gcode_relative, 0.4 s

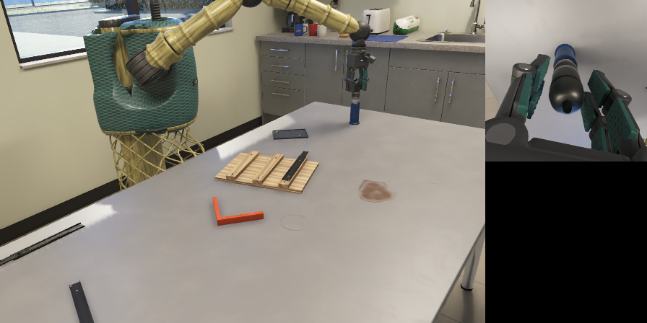R 933 17 928, 0 -2 -100, -86 -52 1, 50. Base. Camera 831 -1717 1374, -22 88 -42, 98 21 -6

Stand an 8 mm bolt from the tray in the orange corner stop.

G91 G1 X-0.2 Y2.0 Z58.7 A0.0 B0.0 C0.0 S62.3
